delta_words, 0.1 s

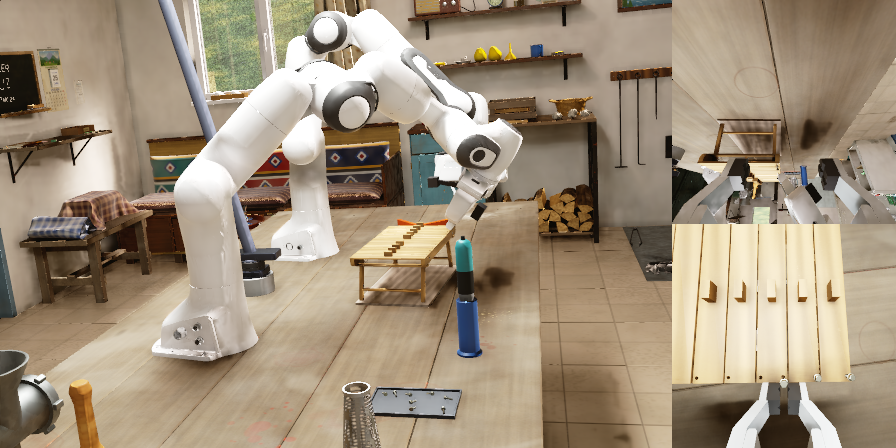R 250 442 1886, -52 83 21, 37 -1 93, 6. L 335 415 2103, -15 91 -39, 94 0 -35, 60. Camera 579, -2 22 98, 100 9 0

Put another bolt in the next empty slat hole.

R left 1 down 4 near 1 tipaway 0 close 6 L right 0
